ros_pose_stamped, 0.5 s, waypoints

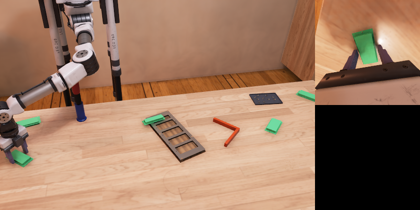R 757 -301 20, 0 0 -100, -75 66 0, 57. Base. Camera 1696 79 894, -79 17 -59, 21 98 0
pose: {position: {x: 0.7567, y: -0.3012, z: 0.0204}, orientation: {x: 0.411, y: -0.912, z: 0.001, w: 0.002}}
gripper: {position: 0.0569}
base: {forward: 0.0000, left: 0.0000, turn_left: 0.000}

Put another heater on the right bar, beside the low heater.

pose: {position: {x: 0.7573, y: -0.3011, z: 0.0189}, orientation: {x: 0.410, y: -0.912, z: 0.002, w: 0.001}}
gripper: {position: 0.0169}
base: {forward: 0.0001, left: 0.0003, turn_left: 0.000}
